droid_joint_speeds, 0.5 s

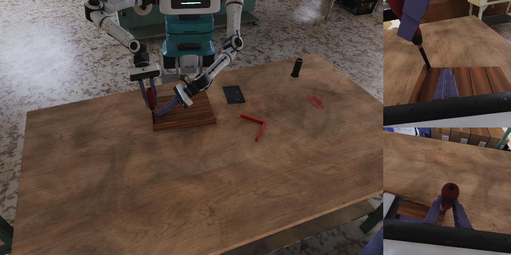R joints 92 49 -108 97 -126 41 -126, 650 -216 917, 68 18 -71, 25 -97 0, 29. L joints 52 -3 -62 46 92 -39 120, 584 -190 805, 22 -82 -52, -97 -25 0, 0. Torso joints 355. Base. Camera 1593 -123 1693, -71 6 -70, 9 100 0

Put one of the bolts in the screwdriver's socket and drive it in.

[-0.01, 0.00, 0.00, 0.00, -0.01, 0.00, 0.01, 0.99, 0.00, 0.00, 0.00, 0.00, 0.00, 0.00, 0.00, 0.96, 0.000, 0.000, 0.000, 0.000]
